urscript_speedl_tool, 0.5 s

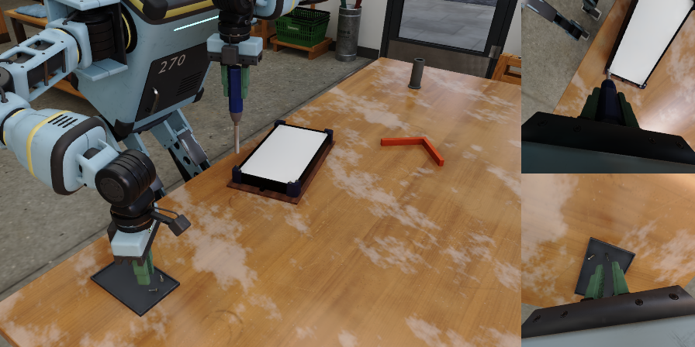R -210 595 582, 0 100 0, -7 0 -100, 15. L -57 399 952, -2 100 0, 97 2 -25, 30. Base. Camera 645, 0 55 84, 100 0 0

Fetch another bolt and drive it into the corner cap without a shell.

speedl(in_tool([-0.003, -0.002, 0.001, 0.00, 0.00, 0.00]), a=5) # right
rq_move(220) # right
speedl(in_tool([0.000, 0.000, 0.000, 0.00, 0.00, 0.00]), a=5) # left
rq_move(255) # left
set_base([0.000, 0.000, 0.000])
